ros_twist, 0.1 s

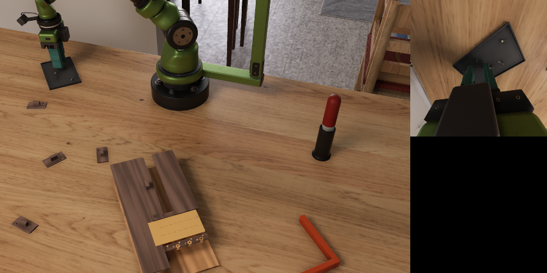R -3 -399 30, 0 0 -100, 97 26 0, 24. Camera 1050 395 856, -70 -21 -68, -29 96 1

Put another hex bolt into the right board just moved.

twist: {linear: {x: -0.001, y: 0.003, z: -0.019}, angular: {x: 0.00, y: 0.00, z: 0.09}}
gripper: {position: 0.012}
